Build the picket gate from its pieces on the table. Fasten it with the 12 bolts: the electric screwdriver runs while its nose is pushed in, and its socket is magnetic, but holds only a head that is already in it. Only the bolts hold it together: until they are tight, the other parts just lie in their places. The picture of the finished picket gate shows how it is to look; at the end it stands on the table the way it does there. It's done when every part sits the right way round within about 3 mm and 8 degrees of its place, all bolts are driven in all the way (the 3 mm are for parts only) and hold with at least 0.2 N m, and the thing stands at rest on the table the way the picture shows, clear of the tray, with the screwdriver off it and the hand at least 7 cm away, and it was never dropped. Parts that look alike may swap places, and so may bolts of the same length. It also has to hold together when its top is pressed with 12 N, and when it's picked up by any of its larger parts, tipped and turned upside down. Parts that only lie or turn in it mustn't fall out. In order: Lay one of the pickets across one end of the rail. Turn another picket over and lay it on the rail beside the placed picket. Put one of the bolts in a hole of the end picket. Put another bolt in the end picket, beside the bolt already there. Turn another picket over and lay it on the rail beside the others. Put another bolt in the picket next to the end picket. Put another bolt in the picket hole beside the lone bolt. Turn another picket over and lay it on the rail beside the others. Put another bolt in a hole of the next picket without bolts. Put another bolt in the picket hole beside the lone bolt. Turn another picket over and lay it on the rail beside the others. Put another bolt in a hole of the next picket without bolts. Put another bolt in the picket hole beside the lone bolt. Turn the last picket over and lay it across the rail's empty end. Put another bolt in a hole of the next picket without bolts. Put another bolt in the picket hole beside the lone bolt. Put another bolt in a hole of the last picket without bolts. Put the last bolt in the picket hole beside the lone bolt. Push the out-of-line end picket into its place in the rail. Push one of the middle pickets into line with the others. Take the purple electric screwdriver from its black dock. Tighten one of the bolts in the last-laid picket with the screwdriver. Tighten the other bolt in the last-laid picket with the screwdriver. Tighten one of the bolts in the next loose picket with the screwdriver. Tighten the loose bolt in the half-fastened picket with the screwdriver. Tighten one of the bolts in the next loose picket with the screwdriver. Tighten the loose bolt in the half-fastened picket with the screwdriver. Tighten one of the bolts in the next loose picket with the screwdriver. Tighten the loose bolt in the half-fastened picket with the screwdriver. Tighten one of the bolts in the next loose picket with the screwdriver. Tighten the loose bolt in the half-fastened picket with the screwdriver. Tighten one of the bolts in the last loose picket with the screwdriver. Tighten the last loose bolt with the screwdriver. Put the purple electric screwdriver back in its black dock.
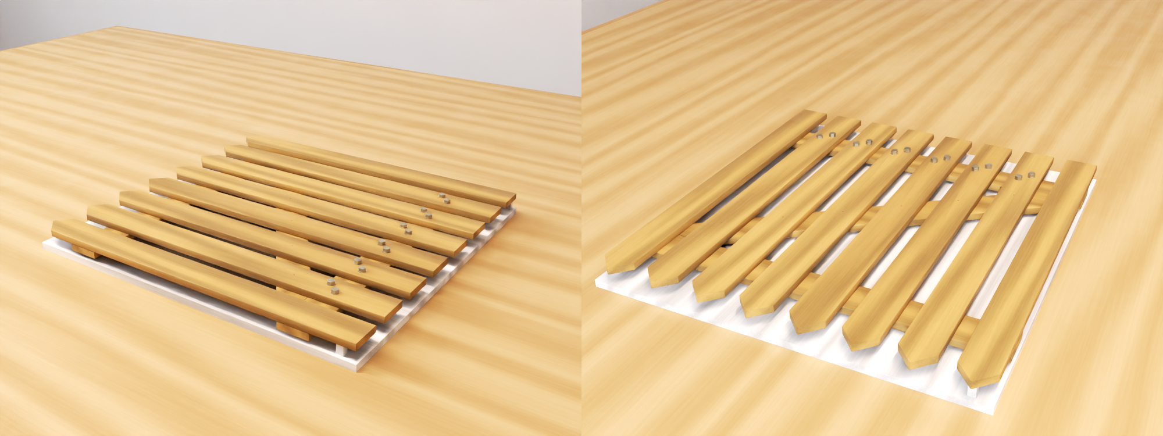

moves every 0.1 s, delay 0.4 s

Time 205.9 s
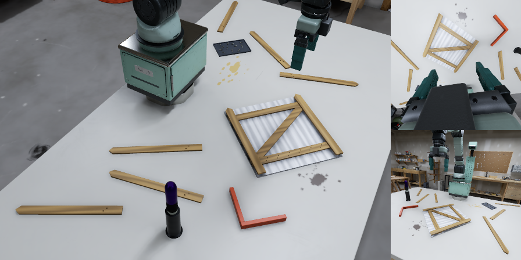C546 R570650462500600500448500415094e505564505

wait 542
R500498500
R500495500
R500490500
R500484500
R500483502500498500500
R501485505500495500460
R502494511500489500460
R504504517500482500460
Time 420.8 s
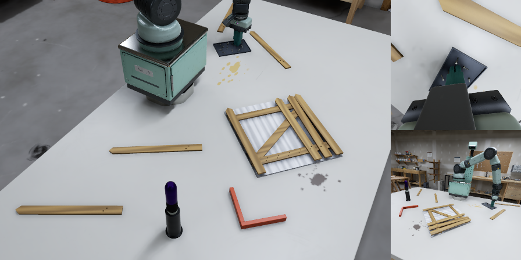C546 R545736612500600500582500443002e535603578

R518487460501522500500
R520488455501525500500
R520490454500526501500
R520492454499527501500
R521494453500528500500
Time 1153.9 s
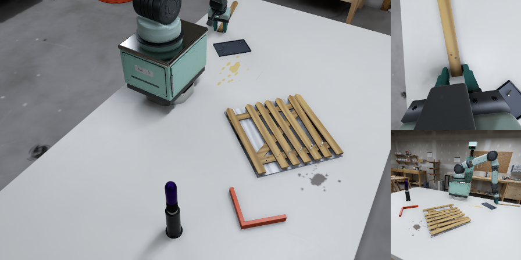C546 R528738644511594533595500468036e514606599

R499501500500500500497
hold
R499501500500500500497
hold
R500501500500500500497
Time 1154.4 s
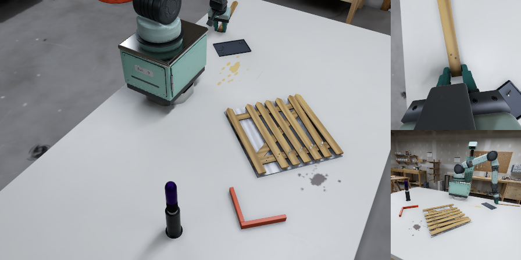C546 R528738644511594533595500468028e514606599

hold
R500501500500500500497
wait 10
R500497500
R500492500
R500484501
R500477500499501500497
R502471499499502500500
R505468497498504501500
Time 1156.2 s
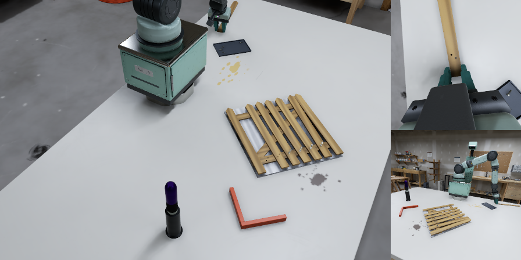C546 R528737644511594533595500468026e514604599

R511469494495509502500
R516469491492513504500
R521471489490517505500
R524471487489520506500
R526471486489521508500
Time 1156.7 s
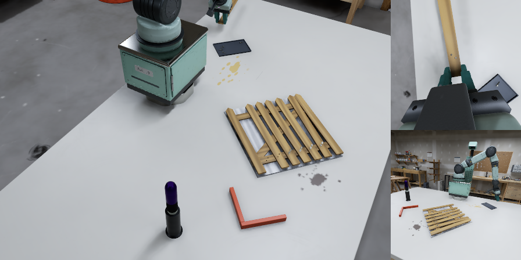C546 R529723643512595530593500464026e508592594

R527471485489522509500
R527472484490522510500
R526471483491522510500
R526470482492521511500
R524471482492520511500
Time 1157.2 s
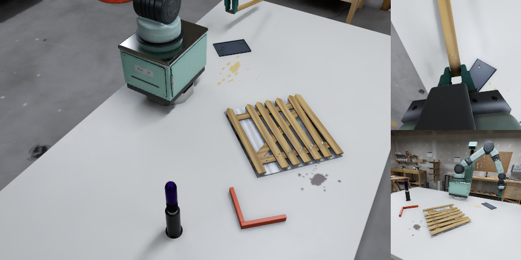C546 R541708636507599509576500435026e504586591

R524471480493521512500
R523471479495521513500
R524472478496521513500
R523473478496521513500
R521473476497522514500
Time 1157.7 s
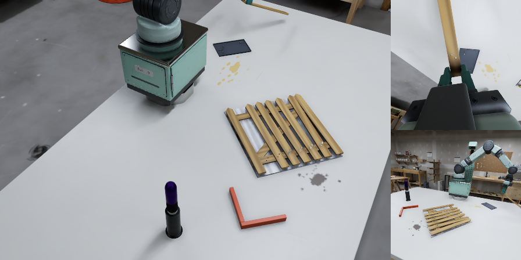C546 R555692627487599494545500411026e512588587

R520472476499522514500
R519471475500521514500
R519471475501521514500
R519473475502522514500
R518475474503522513500
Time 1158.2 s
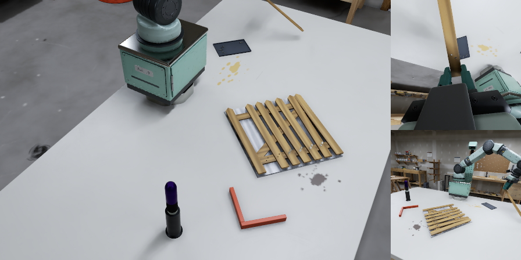C546 R567677615461592497507500400026e525591579

R516479474505521513500
R516481474506521513500
R516485474506521513500
R515489476507521512500
R513493476508522511500e509500474
